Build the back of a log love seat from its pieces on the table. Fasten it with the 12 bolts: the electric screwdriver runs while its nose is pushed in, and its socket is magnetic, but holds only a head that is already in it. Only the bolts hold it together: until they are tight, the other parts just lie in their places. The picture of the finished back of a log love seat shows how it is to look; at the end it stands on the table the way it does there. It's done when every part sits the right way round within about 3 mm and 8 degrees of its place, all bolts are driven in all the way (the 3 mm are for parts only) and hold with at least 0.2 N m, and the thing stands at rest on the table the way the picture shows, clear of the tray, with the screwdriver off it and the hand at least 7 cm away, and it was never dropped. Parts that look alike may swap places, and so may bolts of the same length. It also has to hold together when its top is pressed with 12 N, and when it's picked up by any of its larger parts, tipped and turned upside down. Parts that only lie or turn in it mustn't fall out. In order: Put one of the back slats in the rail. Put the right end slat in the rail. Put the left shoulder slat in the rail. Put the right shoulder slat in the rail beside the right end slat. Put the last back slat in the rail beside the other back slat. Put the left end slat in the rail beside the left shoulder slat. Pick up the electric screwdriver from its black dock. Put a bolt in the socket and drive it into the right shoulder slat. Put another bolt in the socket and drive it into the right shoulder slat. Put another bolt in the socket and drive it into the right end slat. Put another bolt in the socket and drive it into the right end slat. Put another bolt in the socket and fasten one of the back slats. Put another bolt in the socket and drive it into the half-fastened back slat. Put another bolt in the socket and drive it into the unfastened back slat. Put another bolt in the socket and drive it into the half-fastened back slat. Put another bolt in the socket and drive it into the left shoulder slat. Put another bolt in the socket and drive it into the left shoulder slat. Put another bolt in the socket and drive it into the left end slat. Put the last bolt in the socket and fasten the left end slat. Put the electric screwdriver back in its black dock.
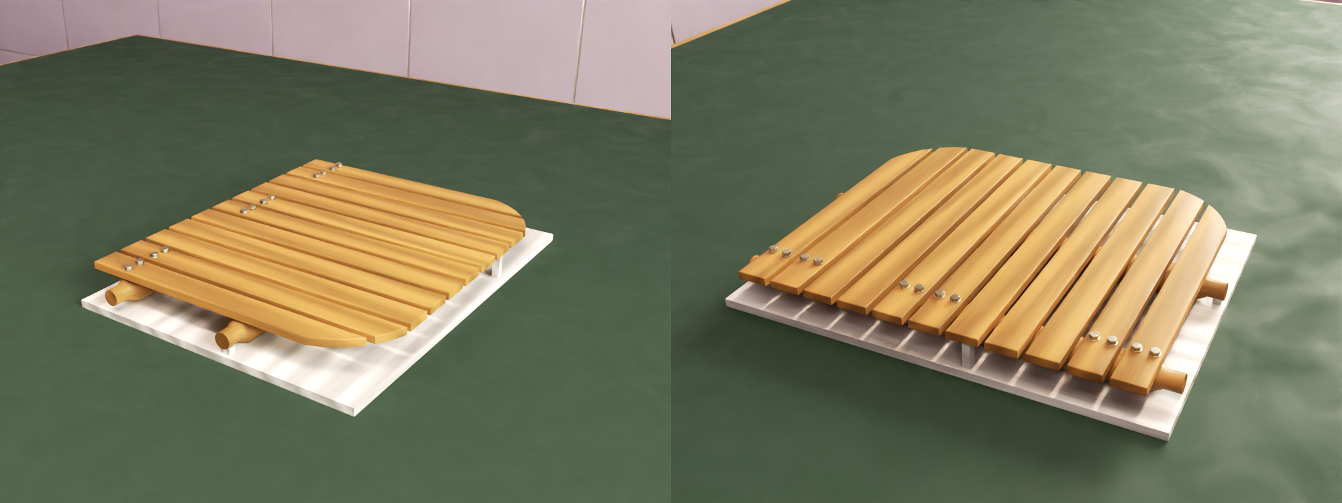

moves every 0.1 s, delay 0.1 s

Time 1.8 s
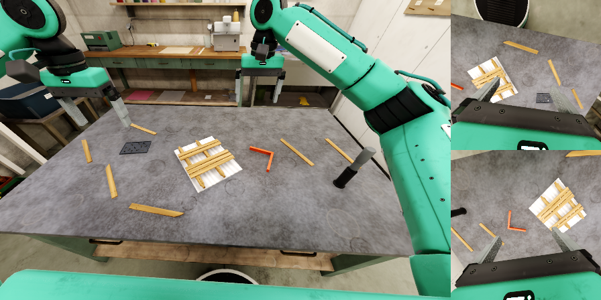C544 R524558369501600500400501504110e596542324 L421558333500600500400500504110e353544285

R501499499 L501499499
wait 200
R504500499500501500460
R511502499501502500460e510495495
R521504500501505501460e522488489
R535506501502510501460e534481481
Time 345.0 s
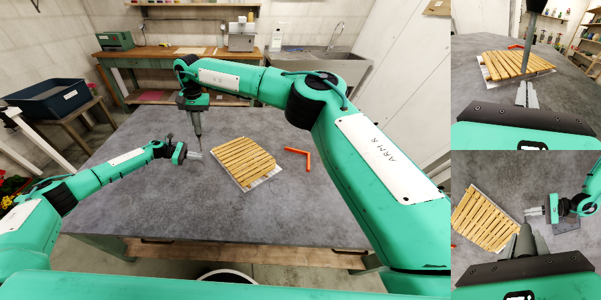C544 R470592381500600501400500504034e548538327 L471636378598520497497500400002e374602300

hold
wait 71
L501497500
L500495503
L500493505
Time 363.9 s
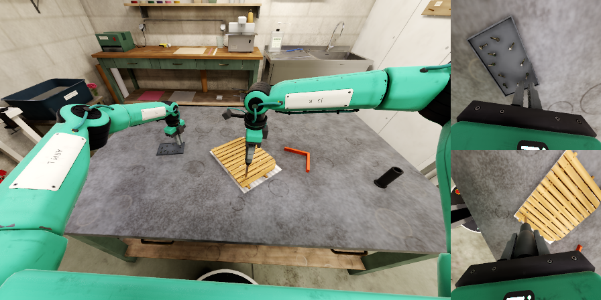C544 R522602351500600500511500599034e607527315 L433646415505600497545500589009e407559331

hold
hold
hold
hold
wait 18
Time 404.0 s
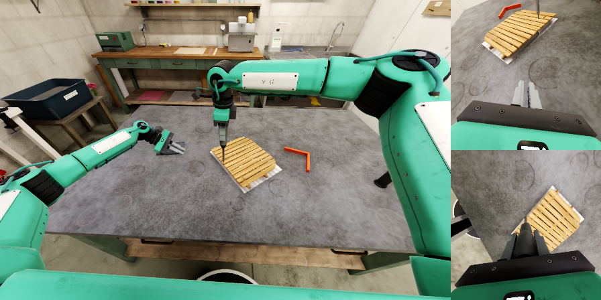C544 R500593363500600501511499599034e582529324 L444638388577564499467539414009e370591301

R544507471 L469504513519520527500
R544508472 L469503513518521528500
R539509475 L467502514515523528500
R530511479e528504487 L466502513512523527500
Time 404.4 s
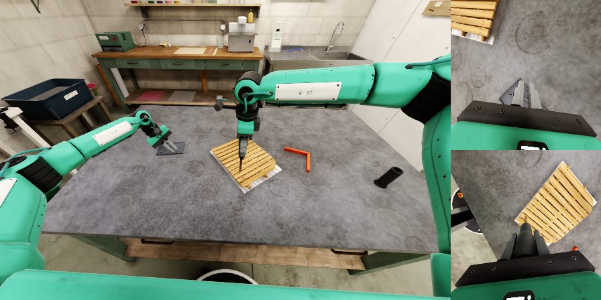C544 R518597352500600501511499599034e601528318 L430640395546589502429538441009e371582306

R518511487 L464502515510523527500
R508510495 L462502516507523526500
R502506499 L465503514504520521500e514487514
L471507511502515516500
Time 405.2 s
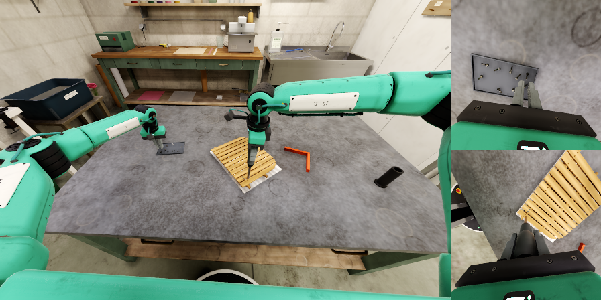C544 R524602348500600500511500599034e610530314 L408645404500600505401500484009e378574314

hold
hold
hold
hold
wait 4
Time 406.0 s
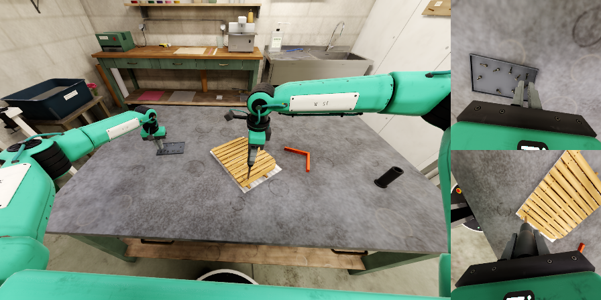C544 R524602348500600500511500599034e610530314 L408646404500600505401501483009e378574314

hold
hold
hold
hold
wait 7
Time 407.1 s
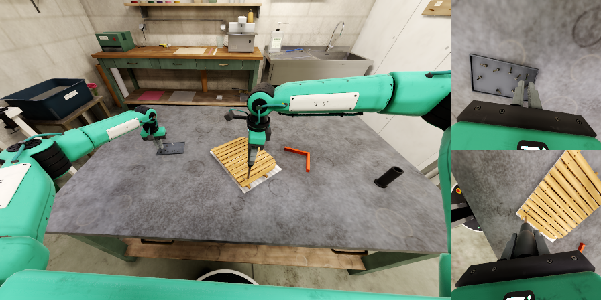C544 R524602348500600500511500599034e610530314 L408646404500600505401501483009e378574314

hold
hold
hold
hold
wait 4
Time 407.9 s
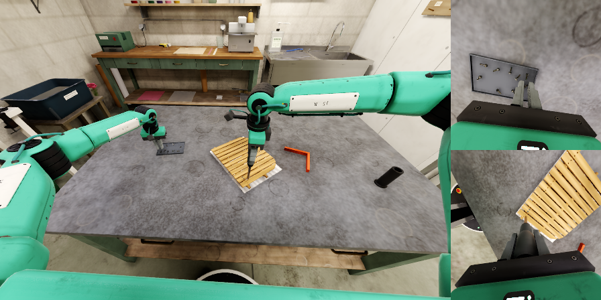C544 R524602348500600500511500599034e610530314 L408646404500600505401501483009e378574314

hold
hold
hold
hold
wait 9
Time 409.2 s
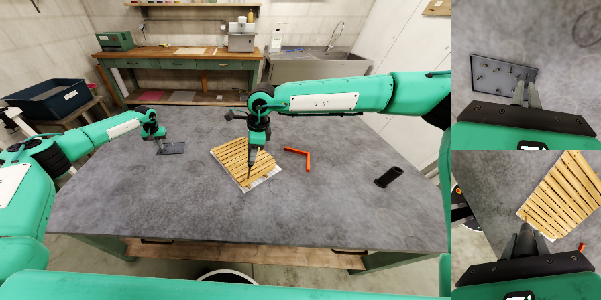C544 R524602348500600500511500599034e610530314 L408646404500600505401501483009e378574314

hold
hold
hold
hold
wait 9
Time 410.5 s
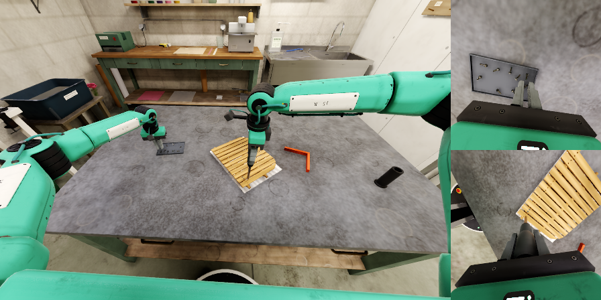C544 R524602348500600500511500599034e610530314 L408646404500600505401501483009e378574314

hold
hold
hold
hold
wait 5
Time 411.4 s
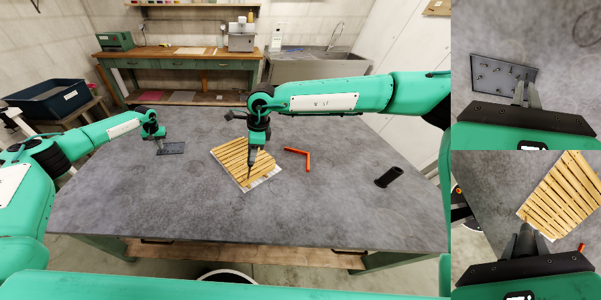C544 R524602348500600500511500599034e610530314 L408646404500600505401501483009e378574314

hold
hold
hold
hold
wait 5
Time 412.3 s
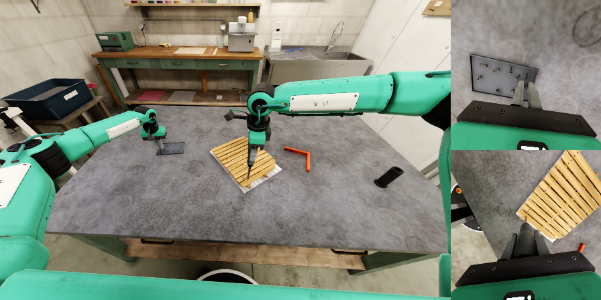C544 R524602348500600500511500599034e610530314 L408646404500600505401501483009e378574314

hold
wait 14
R500499499
R497500499
R495501499
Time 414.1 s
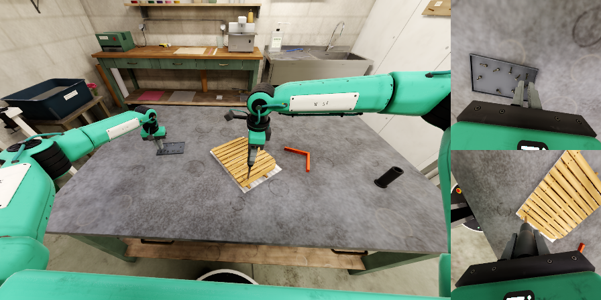C544 R524602348500600500511500599034e610530315 L408646404500600505401501483009e378574314

R496501500
R498501500
R500501499
R501500498 L501500498500500501503
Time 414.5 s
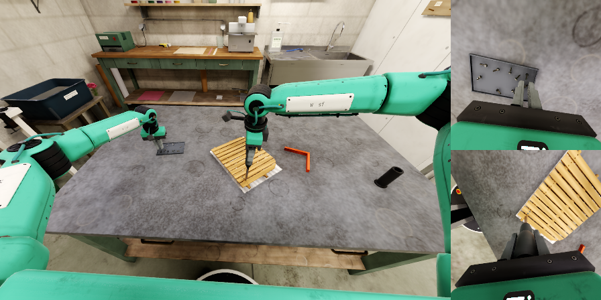C544 R522603348500600500511500599034e608530316 L408646404500600505401501483009e378574314

R502500498 L500503496500500501503
L500506494500500500496
R501500498 L500508495500499500500
R501501499 L501508497
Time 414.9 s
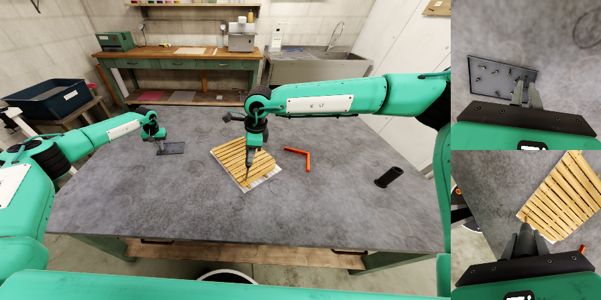C544 R523604348500600500511500599034e608531316 L407648403499600505401500483011e377575313

R501502499 L501506499
L501504499
hold
hold
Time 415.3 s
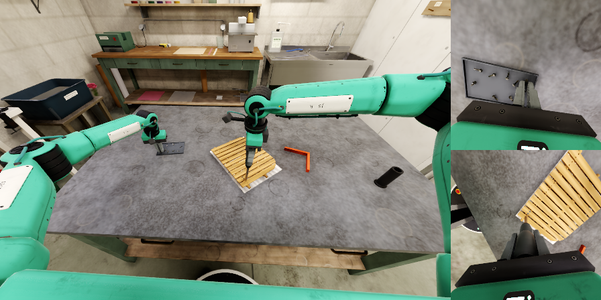C544 R523604348500600500511500599034e608531316 L407650403499600505402500482007e377576314

L501501499500500500494
hold
hold
hold
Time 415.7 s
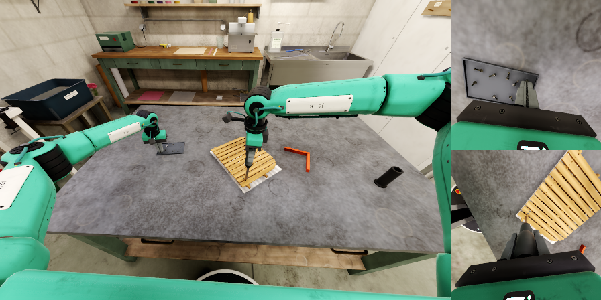C544 R523604348500600500511500599034e608531316 L408650403499600505402500482002e378576314

hold
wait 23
R500500499
R500497499
R501497499
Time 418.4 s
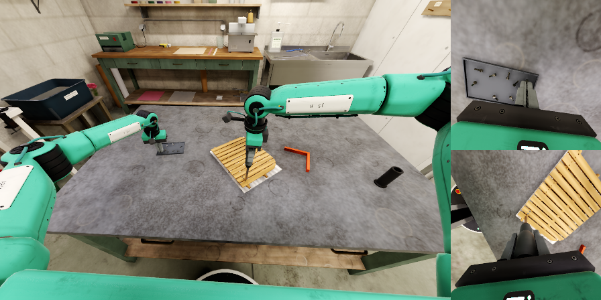C544 R523604348500600500511500599034e608531316 L408650403499600505402500482002e377576314

R501496499
hold
R500499499
hold
